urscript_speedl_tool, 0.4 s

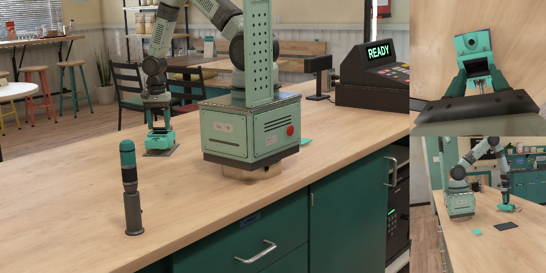R -192 457 1911, 0 100 0, -98 0 20, 53. Camera 552, -1 26 97, 100 5 0

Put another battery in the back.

speedl(in_tool([-0.003, -0.004, 0.011, 0.00, 0.00, 0.00]), a=5)
rq_move(126)
